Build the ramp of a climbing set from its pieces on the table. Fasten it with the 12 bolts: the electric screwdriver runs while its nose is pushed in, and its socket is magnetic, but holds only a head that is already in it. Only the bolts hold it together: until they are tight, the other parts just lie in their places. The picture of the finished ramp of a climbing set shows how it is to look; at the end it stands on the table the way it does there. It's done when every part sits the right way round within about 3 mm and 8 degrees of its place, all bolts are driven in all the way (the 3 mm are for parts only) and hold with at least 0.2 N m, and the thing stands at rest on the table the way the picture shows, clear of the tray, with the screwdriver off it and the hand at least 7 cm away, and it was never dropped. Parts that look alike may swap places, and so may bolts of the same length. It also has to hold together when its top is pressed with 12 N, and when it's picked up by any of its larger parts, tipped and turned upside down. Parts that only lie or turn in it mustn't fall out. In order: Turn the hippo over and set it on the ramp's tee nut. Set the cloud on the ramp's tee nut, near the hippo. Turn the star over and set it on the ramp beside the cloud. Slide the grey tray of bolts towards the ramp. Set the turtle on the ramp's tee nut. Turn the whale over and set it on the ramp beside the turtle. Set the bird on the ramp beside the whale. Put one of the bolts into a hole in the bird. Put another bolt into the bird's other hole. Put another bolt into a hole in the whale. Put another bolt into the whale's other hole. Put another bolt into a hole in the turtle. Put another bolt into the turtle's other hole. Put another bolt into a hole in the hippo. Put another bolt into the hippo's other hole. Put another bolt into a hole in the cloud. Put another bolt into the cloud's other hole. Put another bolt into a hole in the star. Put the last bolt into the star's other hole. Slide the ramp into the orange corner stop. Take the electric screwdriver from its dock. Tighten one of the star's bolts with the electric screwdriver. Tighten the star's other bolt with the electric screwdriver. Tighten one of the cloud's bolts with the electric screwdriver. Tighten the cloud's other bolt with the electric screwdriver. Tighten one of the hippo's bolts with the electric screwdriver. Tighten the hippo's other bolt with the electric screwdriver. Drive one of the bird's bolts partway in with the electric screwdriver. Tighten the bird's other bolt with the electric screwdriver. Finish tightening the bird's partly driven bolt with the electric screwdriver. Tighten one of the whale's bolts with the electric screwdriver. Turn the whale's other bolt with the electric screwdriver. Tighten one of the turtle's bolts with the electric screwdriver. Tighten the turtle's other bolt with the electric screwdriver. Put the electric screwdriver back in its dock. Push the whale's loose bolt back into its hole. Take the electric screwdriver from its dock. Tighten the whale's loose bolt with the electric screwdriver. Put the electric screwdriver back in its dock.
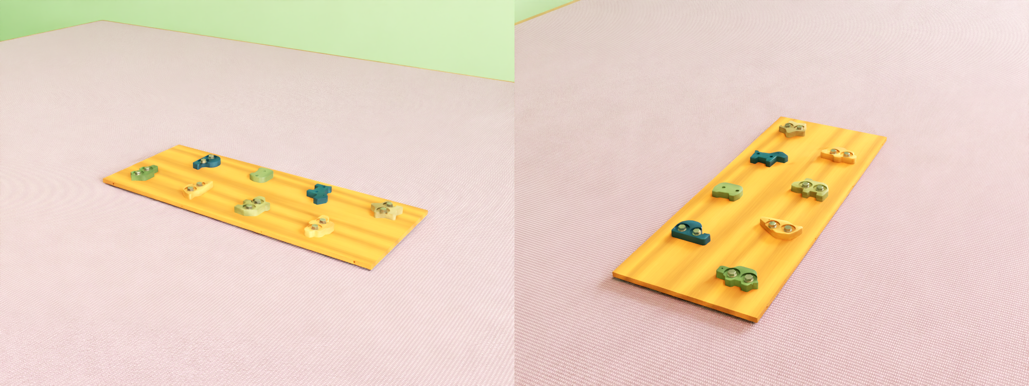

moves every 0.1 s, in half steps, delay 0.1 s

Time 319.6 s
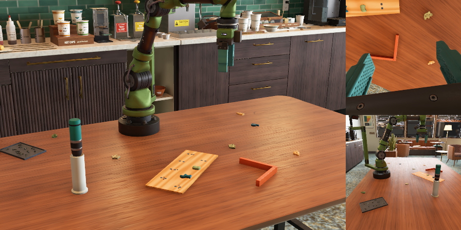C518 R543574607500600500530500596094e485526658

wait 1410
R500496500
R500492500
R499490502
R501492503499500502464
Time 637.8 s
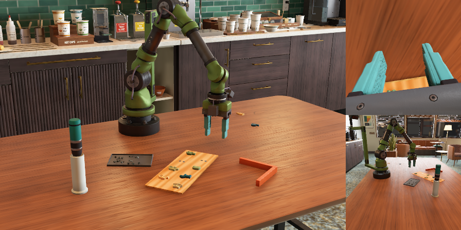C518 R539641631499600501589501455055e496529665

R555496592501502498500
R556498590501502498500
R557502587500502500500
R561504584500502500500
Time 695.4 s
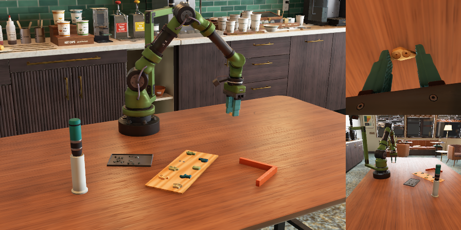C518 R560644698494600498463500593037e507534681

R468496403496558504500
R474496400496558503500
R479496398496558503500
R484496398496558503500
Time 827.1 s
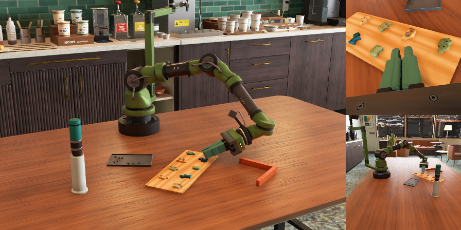C518 R525645592409536479478500597006e534580652

R500504500
hold
R500502500
hold
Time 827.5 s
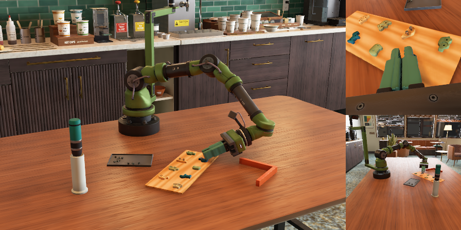C518 R525645592409536479478500597006e534580652

hold
hold
hold
hold
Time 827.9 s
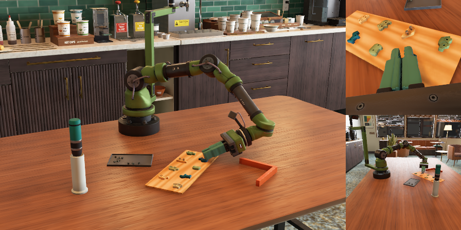C518 R525646592409536479478500597006e534580652

hold
hold
R503502499
hold
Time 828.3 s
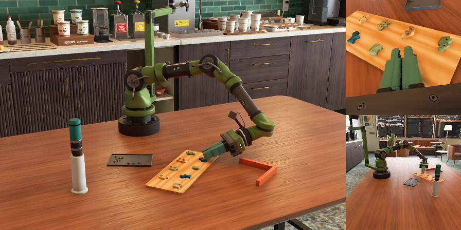C518 R525646592409536479478500597006e534580652

R500500500500500500516
hold
hold
hold
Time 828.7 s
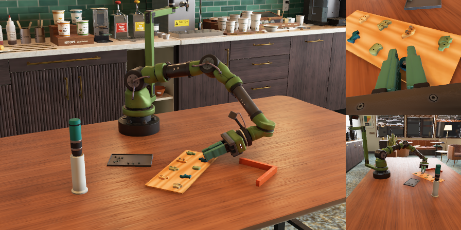C518 R525646592409536479478500597022e534581652

hold
hold
hold
hold
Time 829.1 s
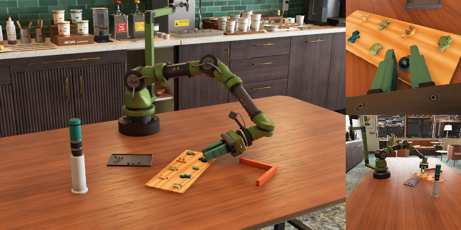C518 R525646592409536479478500597022e534581652

hold
hold
hold
hold
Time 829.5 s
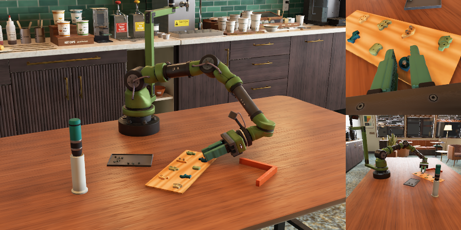C518 R525646592409536479478500597022e534581652

hold
hold
hold
hold
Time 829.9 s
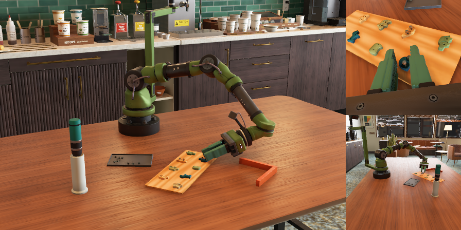C518 R525646592409536479478500597022e534581652

hold
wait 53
R500498500
R500494500
R499486497499496502500
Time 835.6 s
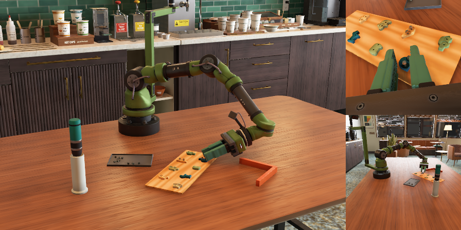C518 R525645592409536479478500597022e534580652

R497480492496492503500
R493474483496482504503
R485468472494470508500
R475468461491460513500e496460538
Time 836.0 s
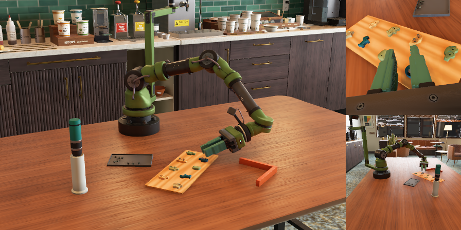C518 R523640588412532466464502593022e534574656

R468472453492450516500
R461478452498442517503
R454482453505438516496
R448488456513438515500
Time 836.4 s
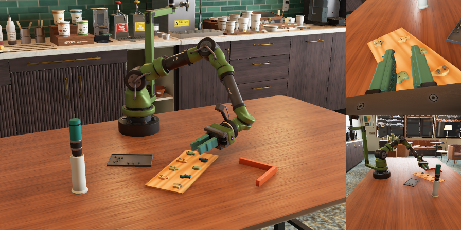C518 R515634578430521431429497571025e531563664

R441494462521442515500
R435498470531446513506
R430500479539450511515
R425502489546454507500e425418476
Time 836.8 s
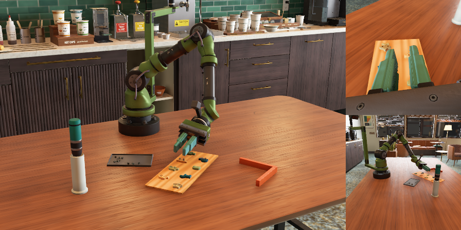C518 R501633571461533414408478533020e523550665

R420506498552458503500
R422508508557464502500
R425510516560468501494
R425510525563472500500
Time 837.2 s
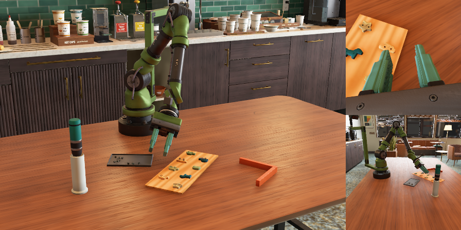C518 R483635572484567427404471495036e497531658

R427512535564476498500
R434516543563480495500e452488485
R438520552563484495500
R446522554559486494500
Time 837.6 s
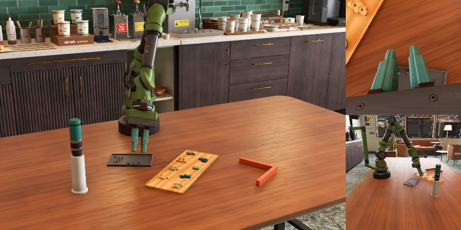C518 R470637580494591459406481471021e485527656

R453522550552490495500
R465522543540492495500
R477520533530494497500
R486516520519496498500
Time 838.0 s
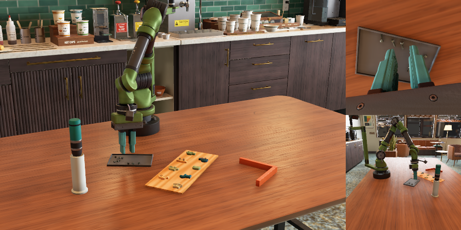C518 R461642591500600493408497460021e484530647

R494512508510498498500
hold
R500504500
R500502500
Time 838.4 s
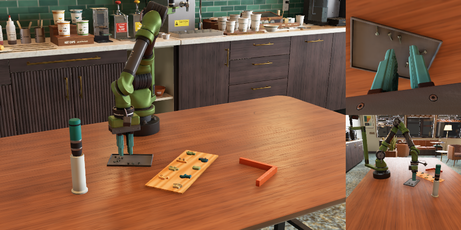C518 R459644592501600500409501459021e484532642

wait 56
R500500500500500500487
R500506500
R502512501499502502500
R503516504
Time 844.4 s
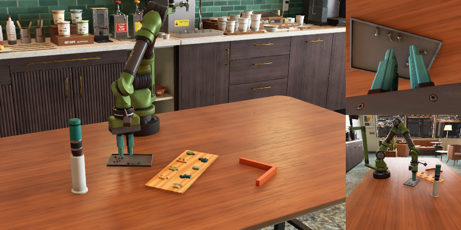C518 R459645592501600499409501459019e484533642

R503516504500502500500
R502516501
R502514501500502500500
R502512501
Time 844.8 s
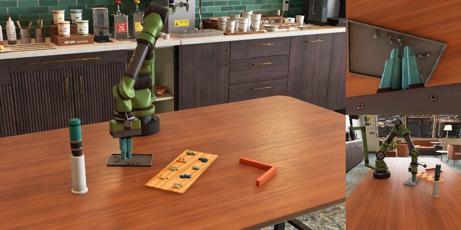C518 R460649593500600499408500460006e485534640

R500512500
R500510500
R500508500
R500506500
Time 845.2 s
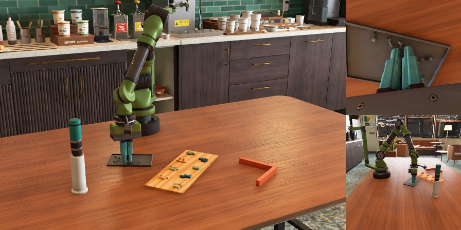C518 R460651593500600499408500461006e486535638

R500504500
R500502500
R500502500500500500494
hold
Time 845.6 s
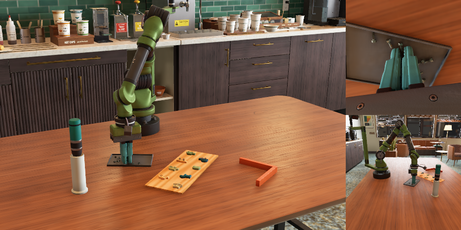C518 R460652593500600499408500461006e486536638

hold
hold
hold
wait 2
R498496499
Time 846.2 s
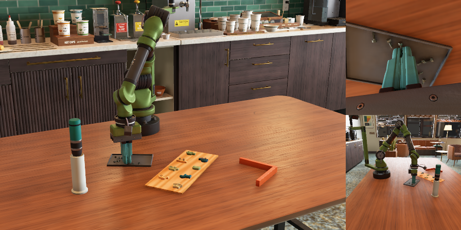C518 R460652593500600499408500461002e486536638

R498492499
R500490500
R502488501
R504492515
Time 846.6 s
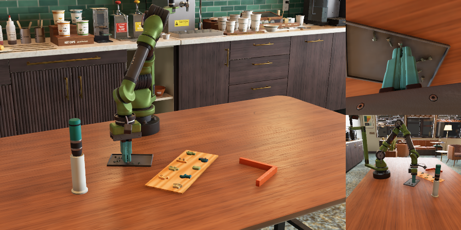C518 R460650593500600499408500461002e486535639

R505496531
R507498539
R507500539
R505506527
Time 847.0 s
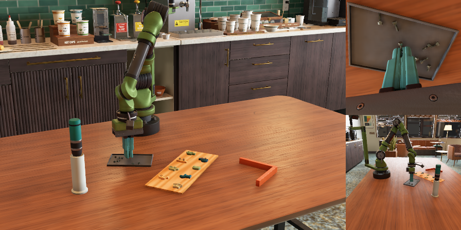C518 R461649601500600499408500461002e485531645

R502510510
R501512503
R500510500
R500506500
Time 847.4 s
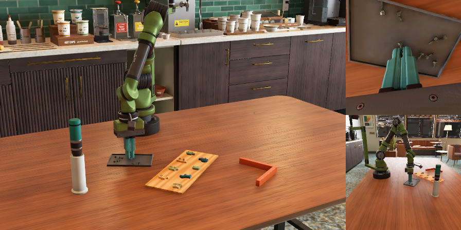C518 R462652602500600499408500461002e485532644

R500504500500500500516
hold
hold
hold
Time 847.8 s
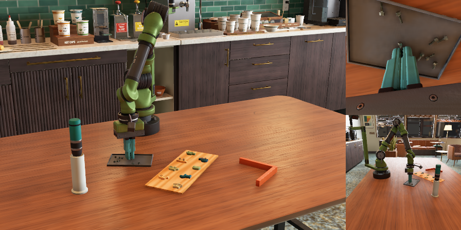C518 R462652602500600499408500461011e485532643

hold
R504500493
R505498485502500501500
R508498479
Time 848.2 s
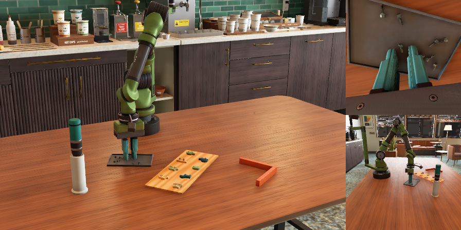C518 R462652600500600500408500461018e486533642

R508498479502500501500
R508498479504500502500
R508498479504500502500
R504498487
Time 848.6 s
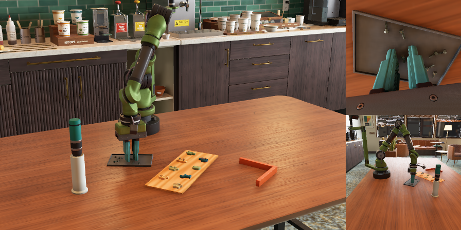C518 R464651596499600502408500461018e488535640

hold
hold
hold
Re545520500
hold
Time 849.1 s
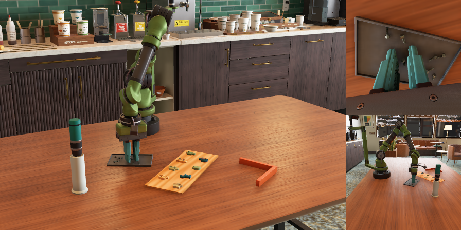C518 R464651595499600502408500461018e489535640

R501500498
hold
hold
hold
hold
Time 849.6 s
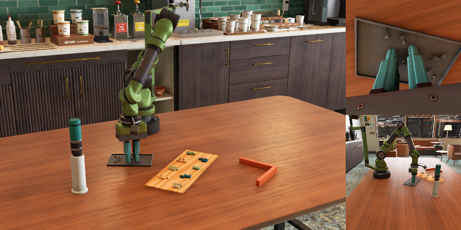C518 R464651595499600502408500461018e494538640

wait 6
R500500500500500500495
R502502501
R502504501500502500500
R502506501
hold
hold
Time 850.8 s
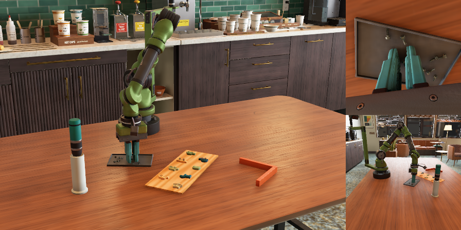C518 R464652595499600502408500462013e494538639

R502504501502500501487
hold
hold
hold
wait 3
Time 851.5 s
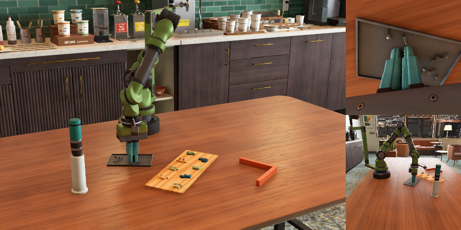C518 R465652595499600503408500461006e495539639

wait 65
R498500499
R498496499
R504488496496502500500
R512478490489504499500
R525470481479510501500
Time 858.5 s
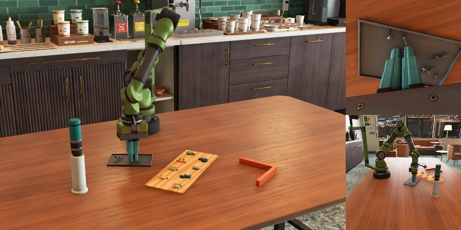C518 R466649594499600499407498463006e494537642

R539468470470514503500
R553468461457518505500
R562472457447522507500
R565478459440524508500
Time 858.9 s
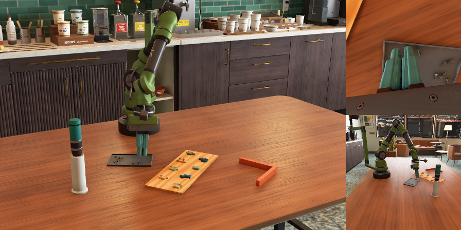C518 R477642586493595469403486478006e498533656

R564480465437524511500
R562482479436524508500
R556484495435524505500
R552486512437524500500
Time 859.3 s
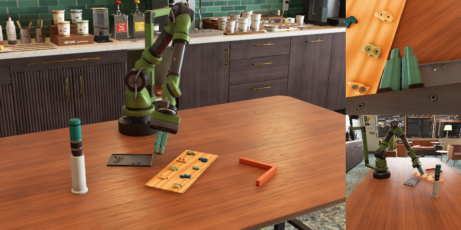C518 R490639581478569431403476507006e510537668

R548488529439524497500
R545490545446528491500
R543494557454532488500
R544502564466534488500
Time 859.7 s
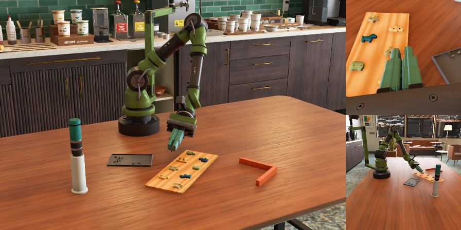C518 R501637591464539415407489534006e523549682

R542510568478536491500
R536516563486536493500
R530520551491532496500
R523518534496524498500
